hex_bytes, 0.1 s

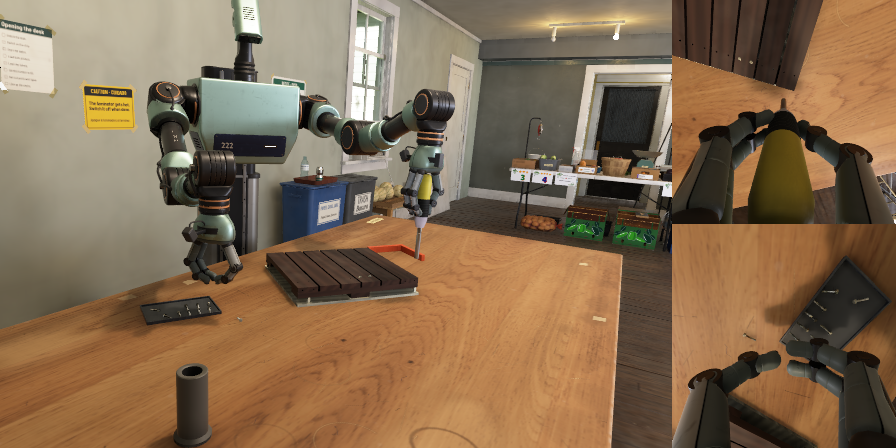R -231 336 922, 0 100 0, -93 0 37, 5, tips 0 -12 129, 12 10 130, -12 10 130. L 211 189 1093, -2 100 0, 82 2 58, 23, tips 0 21 145, 12 -19 146, -12 -20 146. Base. Camera 1168, 1 21 98, 100 -5 0

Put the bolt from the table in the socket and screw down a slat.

7EC7CF81581C8037F1F5E8008008008008008008008008007FE7FC801800800800EE5800800800800800800800800800800800800
